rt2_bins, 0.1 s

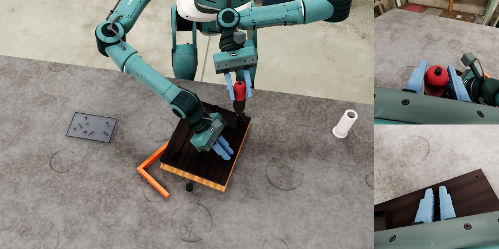R 628 -63 826, 42 57 -70, 81 -58 1, 11. L 553 -32 1014, 90 7 -43, 0 -98 -18, 35. Base. Camera 1154 -239 1830, -54 6 -84, 10 100 0

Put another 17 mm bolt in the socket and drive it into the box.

0 128 128 128 128 128 128 229 128 128 128 126 127 128 232 128 128 128
